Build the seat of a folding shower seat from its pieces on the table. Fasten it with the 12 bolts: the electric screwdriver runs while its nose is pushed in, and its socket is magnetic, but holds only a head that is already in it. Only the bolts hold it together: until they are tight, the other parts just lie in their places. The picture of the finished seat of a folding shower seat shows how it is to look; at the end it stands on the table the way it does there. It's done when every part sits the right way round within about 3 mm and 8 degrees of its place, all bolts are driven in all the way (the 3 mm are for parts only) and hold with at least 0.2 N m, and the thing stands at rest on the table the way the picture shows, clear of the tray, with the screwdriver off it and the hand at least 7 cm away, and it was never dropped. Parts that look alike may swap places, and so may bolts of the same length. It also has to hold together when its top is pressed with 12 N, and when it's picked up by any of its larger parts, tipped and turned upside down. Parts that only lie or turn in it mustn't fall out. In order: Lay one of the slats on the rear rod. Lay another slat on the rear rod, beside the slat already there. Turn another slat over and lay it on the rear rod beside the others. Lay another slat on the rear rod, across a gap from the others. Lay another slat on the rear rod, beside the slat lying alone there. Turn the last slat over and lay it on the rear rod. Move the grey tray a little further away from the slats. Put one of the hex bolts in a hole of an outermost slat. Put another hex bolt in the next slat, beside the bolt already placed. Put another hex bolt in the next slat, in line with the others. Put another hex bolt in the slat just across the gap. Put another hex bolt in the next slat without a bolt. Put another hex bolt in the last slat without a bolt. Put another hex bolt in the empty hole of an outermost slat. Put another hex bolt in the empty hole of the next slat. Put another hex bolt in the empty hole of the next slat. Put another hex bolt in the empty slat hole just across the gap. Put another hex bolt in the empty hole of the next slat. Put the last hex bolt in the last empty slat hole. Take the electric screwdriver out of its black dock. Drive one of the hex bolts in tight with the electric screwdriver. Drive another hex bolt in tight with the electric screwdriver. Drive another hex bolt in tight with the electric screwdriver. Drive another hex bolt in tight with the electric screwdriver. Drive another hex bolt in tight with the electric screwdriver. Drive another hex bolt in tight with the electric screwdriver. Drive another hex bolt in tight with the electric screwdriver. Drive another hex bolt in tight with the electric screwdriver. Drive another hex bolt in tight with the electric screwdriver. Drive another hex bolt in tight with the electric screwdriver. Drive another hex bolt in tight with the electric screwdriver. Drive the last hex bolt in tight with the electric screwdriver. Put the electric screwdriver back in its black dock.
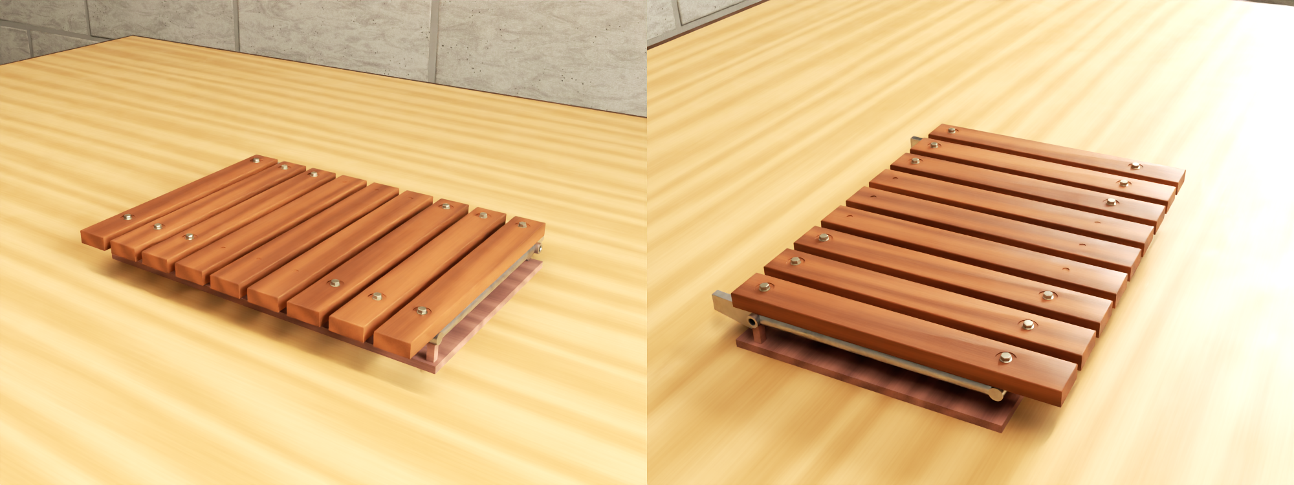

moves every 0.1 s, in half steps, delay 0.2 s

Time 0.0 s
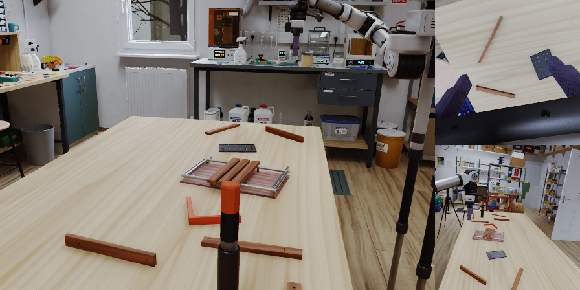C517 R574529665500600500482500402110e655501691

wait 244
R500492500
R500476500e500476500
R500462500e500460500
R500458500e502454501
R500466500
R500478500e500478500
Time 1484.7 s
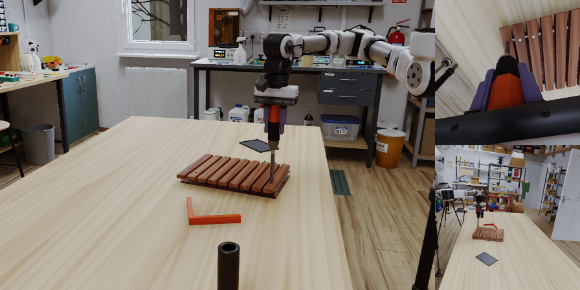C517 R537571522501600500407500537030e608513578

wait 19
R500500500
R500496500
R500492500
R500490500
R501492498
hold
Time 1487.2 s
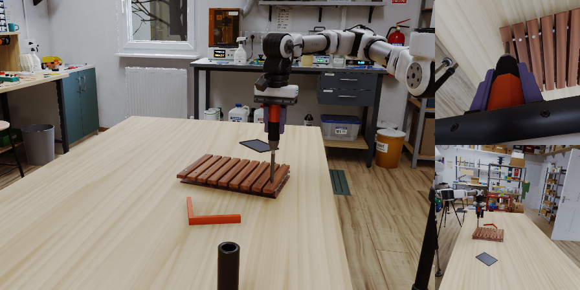C517 R537571522501600500407501537030e608512578

R498498499
hold
hold
hold
hold
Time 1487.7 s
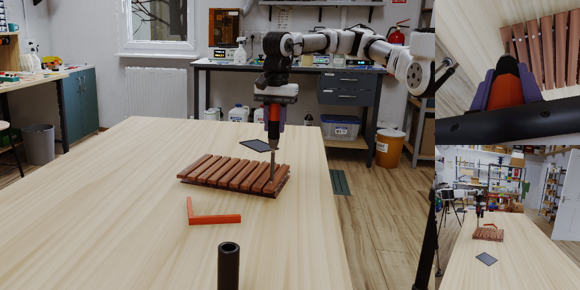C517 R537570521501600500407501537030e607512578

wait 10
R500496500
R500492500
R502488501
R502484504
R504484508
R504486508499500502500
R504492505
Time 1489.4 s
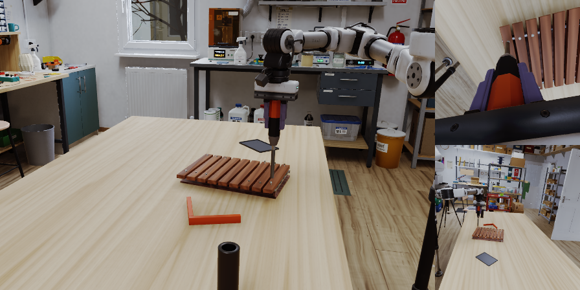C517 R538567523501600500407501537030e608511578

hold
hold
hold
R500496500
hold
hold
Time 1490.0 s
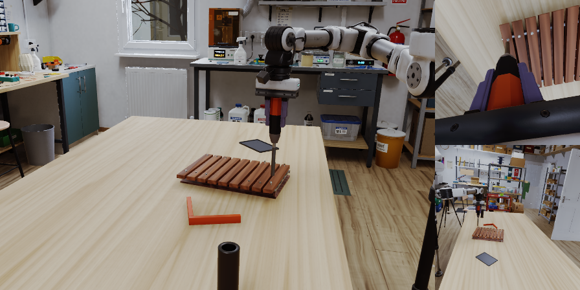C517 R538567523500600500407500537030e610511578

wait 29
R498500499
R497502500
R496504499
R497506498
R498508496
R500508497
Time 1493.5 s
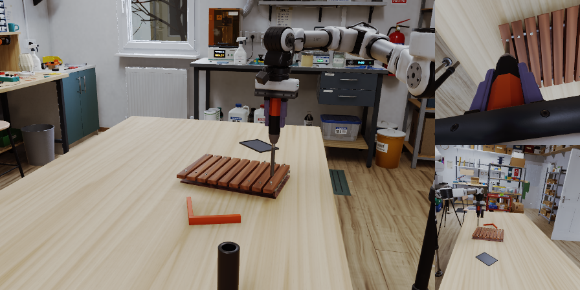C517 R537568523500600500407500537030e609511578

R500510500
R500510500
R500508500
R500506500
R502504501
